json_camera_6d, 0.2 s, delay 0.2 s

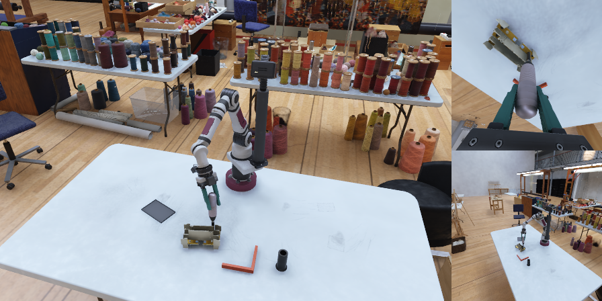R -51 229 1424, 23 94 24, 82 -32 48, 36. Camera 1174, 0 -84 -55
{"arm": {"position": [-0.051, 0.229, 1.424], "rotation": [-0.532, -0.085, 0.843, 0.815, -0.321, 0.482], "gripper": 0.036}}

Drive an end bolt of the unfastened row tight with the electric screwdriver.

{"arm": {"position": [-0.050, 0.233, 1.426], "rotation": [-0.530, -0.080, 0.844, 0.815, -0.321, 0.482], "gripper": 0.000}}
